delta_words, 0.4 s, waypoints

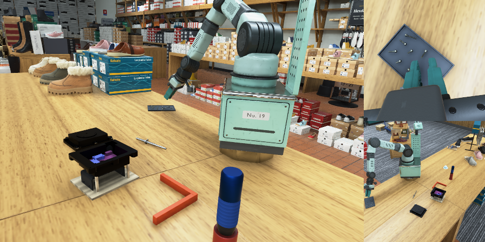R -63 319 1351, -49 82 30, 51 -1 86, 16. Camera 389, 1 32 95, 100 -4 0

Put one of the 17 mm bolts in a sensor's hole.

R right 11 down 4 away 8 cw 2 tipleft 1
